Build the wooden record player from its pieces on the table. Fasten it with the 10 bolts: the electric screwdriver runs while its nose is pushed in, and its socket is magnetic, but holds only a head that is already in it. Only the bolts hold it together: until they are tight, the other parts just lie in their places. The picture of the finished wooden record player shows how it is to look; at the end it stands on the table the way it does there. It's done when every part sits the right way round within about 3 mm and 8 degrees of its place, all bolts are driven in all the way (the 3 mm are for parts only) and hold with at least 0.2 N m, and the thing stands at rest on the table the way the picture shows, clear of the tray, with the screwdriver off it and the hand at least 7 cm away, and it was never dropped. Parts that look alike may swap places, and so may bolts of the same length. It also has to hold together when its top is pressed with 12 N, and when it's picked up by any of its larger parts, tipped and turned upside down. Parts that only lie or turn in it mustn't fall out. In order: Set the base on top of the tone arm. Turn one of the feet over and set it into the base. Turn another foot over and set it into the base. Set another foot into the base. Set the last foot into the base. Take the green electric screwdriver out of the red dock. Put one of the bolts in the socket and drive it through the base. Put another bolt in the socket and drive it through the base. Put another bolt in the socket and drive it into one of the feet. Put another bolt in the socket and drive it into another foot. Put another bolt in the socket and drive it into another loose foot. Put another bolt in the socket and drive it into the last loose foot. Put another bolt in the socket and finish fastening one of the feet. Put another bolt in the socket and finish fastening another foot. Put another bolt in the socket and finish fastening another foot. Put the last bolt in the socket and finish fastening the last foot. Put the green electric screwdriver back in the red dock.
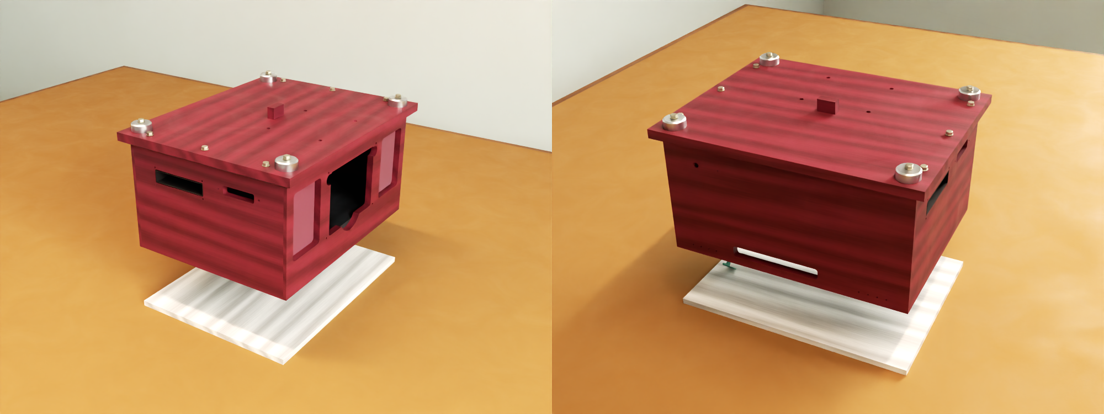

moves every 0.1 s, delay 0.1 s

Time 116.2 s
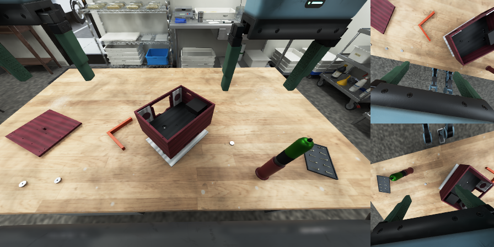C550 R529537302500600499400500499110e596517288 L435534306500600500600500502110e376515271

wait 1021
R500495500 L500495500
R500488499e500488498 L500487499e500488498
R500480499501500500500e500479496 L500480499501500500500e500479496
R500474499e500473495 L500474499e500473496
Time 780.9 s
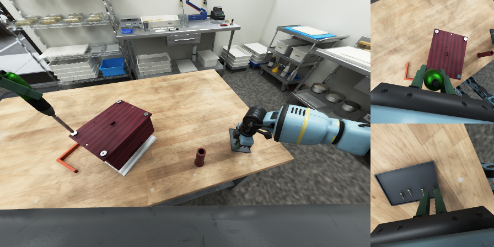C550 R562645332501600500487500401013e614563283 L391556323521590538587500451033e355559251

L500504501
L500505501
hold
hold
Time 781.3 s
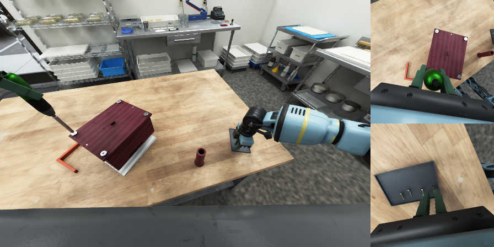C550 R562645332501600500487500401013e614563283 L391556323521590538587500451033e355559250

L500505501
hold
hold
L500505501
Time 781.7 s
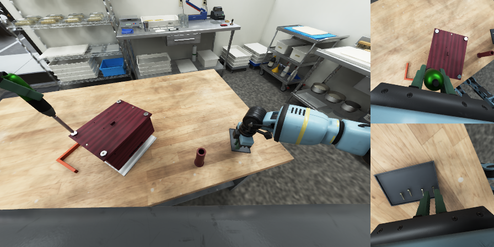C550 R562645332501600500487500401013e614563283 L391557323521590538587500451033e355559250

hold
hold
hold
hold
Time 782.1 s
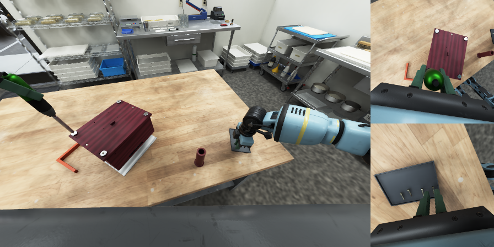C550 R562645332501600500487500401013e614563283 L391557323521590538587500451033e355559250

hold
hold
hold
hold
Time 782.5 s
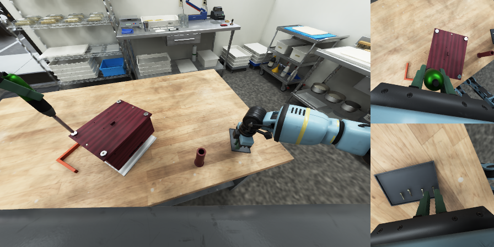C550 R562645332501600500487500401013e614563283 L391557323521590538587500451033e355559250

hold
R499503500
R498506500
R498507500
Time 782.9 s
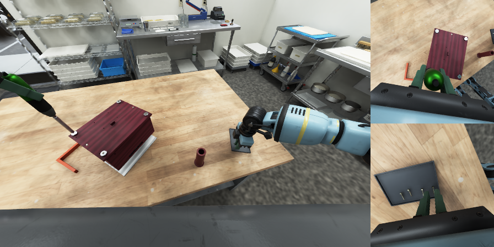C550 R562646332501600500487500401013e614563283 L391557323521590538587500451033e355559250

R499506501
R499504501
R499503500
R499502500500501500500 L501505500
